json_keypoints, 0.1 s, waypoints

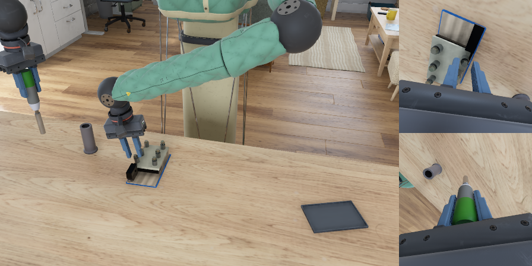R 665 -344 273, 0 1 -100, 94 -34 0, 31. L 619 -75 69, -3 16 -99, 17 -97 -17, 24. Base. Camera 1413 334 721, -81 -21 -55, -24 97 0
{"right": {"points": [664.9, -344.9, 392.8, 640.9, -335.4, 272.8, 689.0, -352.9, 272.7]}, "left": {"points": [622.9, -94.5, 187.0, 622.6, -96.3, 65.1, 615.3, -53.9, 72.3]}, "base": [0.0, 0.0, 0.000]}

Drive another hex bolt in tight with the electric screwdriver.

{"right": {"points": [665.2, -344.3, 393.3, 655.8, -341.1, 273.3, 674.6, -347.9, 273.3]}, "left": {"points": [622.6, -94.6, 183.4, 622.5, -96.4, 61.4, 615.3, -54.0, 68.6]}, "base": [0.0, -0.4, 0.000]}
